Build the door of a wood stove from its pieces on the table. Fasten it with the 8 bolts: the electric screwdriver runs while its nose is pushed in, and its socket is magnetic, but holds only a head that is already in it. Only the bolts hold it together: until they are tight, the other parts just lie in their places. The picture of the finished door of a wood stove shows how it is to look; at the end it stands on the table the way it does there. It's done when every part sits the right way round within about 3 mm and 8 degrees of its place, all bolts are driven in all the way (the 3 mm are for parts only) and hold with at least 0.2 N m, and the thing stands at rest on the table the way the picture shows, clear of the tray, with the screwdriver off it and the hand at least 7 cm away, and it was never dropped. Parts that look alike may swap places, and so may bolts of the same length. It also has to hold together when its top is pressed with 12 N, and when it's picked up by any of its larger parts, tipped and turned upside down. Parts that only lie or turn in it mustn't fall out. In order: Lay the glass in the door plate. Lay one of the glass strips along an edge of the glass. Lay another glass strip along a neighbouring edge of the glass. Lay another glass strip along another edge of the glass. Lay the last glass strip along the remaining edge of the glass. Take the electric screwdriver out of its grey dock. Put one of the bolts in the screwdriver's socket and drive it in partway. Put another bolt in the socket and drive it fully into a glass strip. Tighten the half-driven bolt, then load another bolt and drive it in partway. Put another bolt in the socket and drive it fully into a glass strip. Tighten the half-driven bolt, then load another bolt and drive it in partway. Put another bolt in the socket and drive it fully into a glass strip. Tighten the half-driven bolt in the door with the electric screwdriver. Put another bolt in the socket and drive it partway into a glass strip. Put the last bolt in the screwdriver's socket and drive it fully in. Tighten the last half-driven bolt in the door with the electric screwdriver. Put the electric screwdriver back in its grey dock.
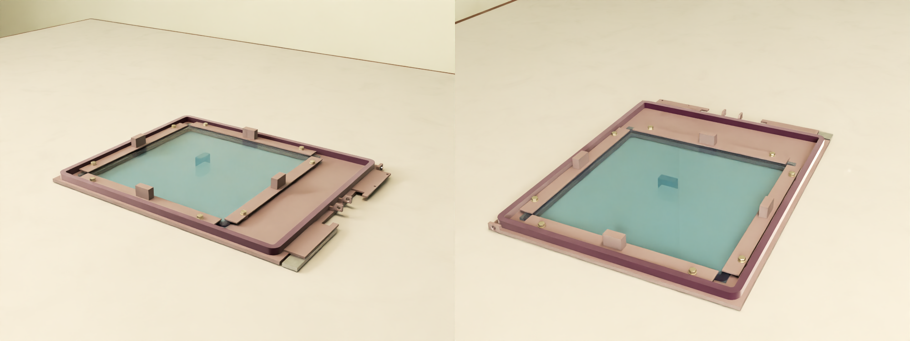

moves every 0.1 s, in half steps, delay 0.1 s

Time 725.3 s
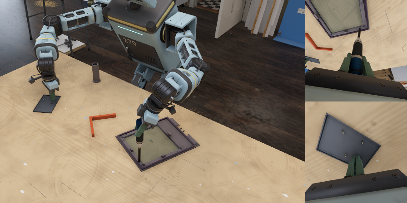C536 R377746580500600500440500580002e369672654 L493702471457590498506501400030e555670537

L500480500
hold
hold
hold
hold
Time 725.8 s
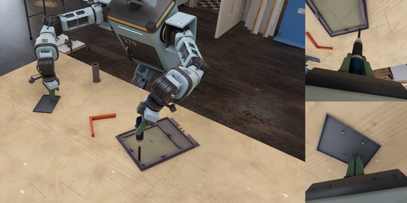C536 R377746580500600500440500580002e369672654 L493700471457590497506500400030e555669537

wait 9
L499492503
L494478508
L484468524
L468476550
L455490571e531508505
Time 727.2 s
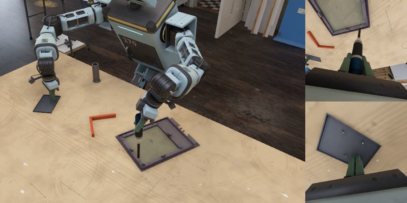C536 R377746580500600500440500580002e369672654 L491696474457590497506500400030e555668537

L450500581
L450500581
L452500574
L459500563
L466502551
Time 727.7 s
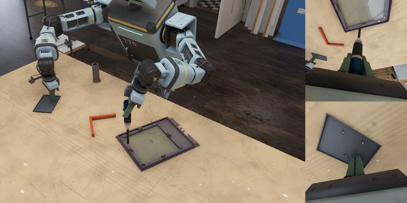C536 R377746580500600500440500580002e369673654 L478695494457590497506500400030e561671538

L475502539e500498500
L483506526
L492506513
L495506506
hold
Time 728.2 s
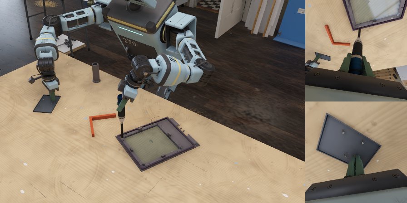C536 R377746580500600500440500580002e369673654 L472697503457590497506500400030e561671538

hold
hold
hold
hold
hold
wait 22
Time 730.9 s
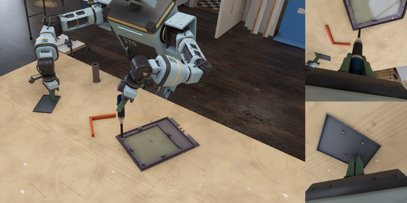C536 R377746580500600500440500580002e369673654 L472697503457590498506500400030e561672538

hold
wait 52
L502502499
L504506499
L504508501
L504508501
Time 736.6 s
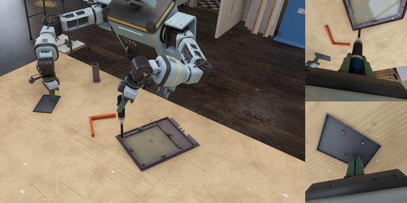C536 R377746580500600500440500580002e369673654 L472698503457590497506500400030e561672538

L504508501
L503506501
L500506500
L500506500
L500506500
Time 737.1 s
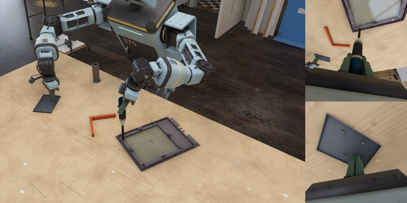C536 R377746580500600500440500580002e369673654 L473700503457590497506500400030e562673539

L501506502
L501508502
L500510500
L502514499
L502514499
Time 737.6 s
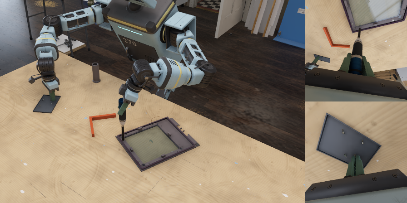C536 R377746580500600500440500580002e369673654 L473702503457590497506500400030e563674539

L500514500
L499514498
L499514498
hold
hold
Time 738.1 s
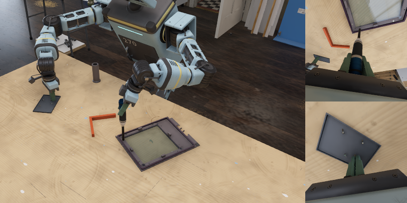C536 R377746580500600500440500580002e369673654 L473703503457590497506500400030e563674539

hold
hold
hold
L500514500
hold
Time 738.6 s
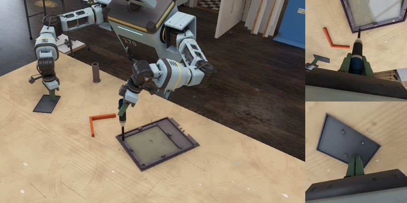C536 R377746580500600500440500580002e369673654 L473703503457590497506500400030e563674539

hold
hold
hold
hold
hold
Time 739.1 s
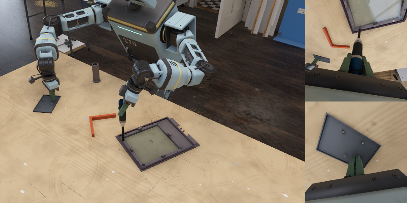C536 R377746580500600500440500580002e369673654 L473703503457590497506500400030e563674539

hold
L500512500
hold
hold
hold
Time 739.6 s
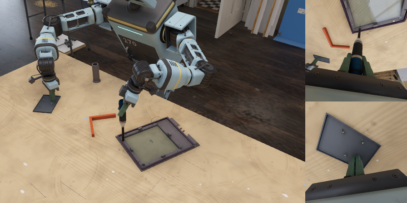C536 R377746580500600500440500580002e369673654 L473703503457590497506500400030e563674539

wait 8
L499508498
L500502500
L500496500
L500490500
L499486498
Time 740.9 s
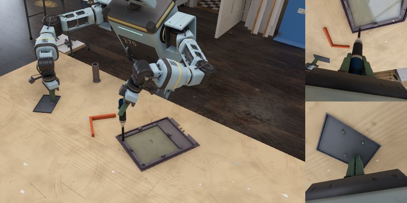C536 R377746580500600500440500580002e369673654 L473702503457590497506500400030e563674539

L500482500
L501488502
hold
L500498500
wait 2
L500498500
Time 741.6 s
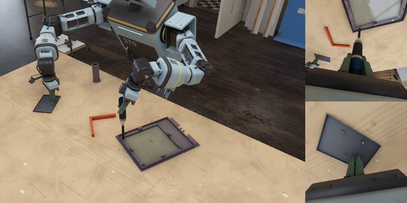C536 R377746580500600500440500580002e369673654 L473700503457590497506500400030e562673539

hold
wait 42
R501496502 L500496500
R501476502 L500488500
R500456500500506500500 L499478503
R503450503498528501500e494470508 L495472512501500502500
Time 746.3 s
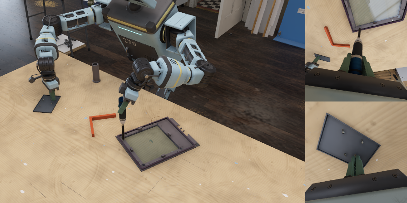C536 R377744580500600500440500580002e369672655 L473699503457590498506500400030e562673539

R509460508499552503500 L488474523
R514474510499570504500 L483478533501500504500
R516490512499578504500 L480484542504500505500
R514494510499582504500e499490503 L477486547504498507500
R514496512501582504500 L476486550504498507500
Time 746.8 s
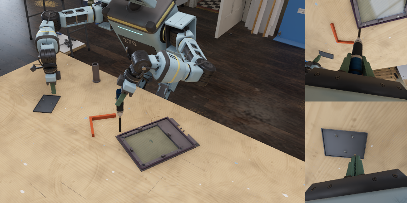C536 R380735582497600499485500599002e368667657 L470693510455589499506502400030e562671538

R514494512502582506500 L475484552504500505500e499494498
R515496514502582506500e503494495 L475484552504500505500
R517494514504582505500 L475484552502500508500
R516492512503582503500 L474484550502500508500
R517498514503582503500e503498495 L476492552504500505500
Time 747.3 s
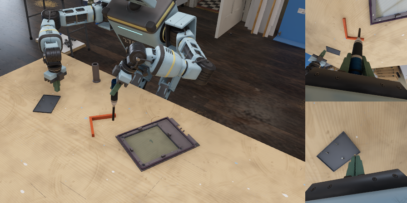C536 R384734585494600504558500581002e368665656 L463689524449586501507505400030e561670538

R515494514503582503500 L475486552504500505500
R517494514505582503500 L475484552504500507500
R519496513506582500500e501498497 L474484550504500507500
R519496513506582500500 L474486550504500507500
R519494513504584501500 L474486550502500506500
